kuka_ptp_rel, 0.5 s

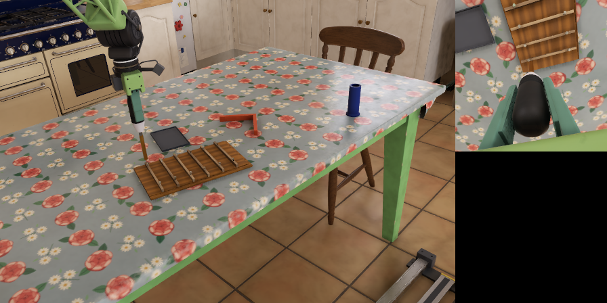R joints -5 43 90 0 47 54, 931 72 179, 0 0 -100, -76 -66 0, 36. Torso joints 609. Base. Camera 28 -458 633, 83 26 -50, 25 -96 -7

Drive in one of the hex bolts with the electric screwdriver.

PTP_REL {A1 -0.01, A2 1.17, A3 -0.81, A4 0.00, A5 -0.34, A6 0.01}
GRIP(0.0)
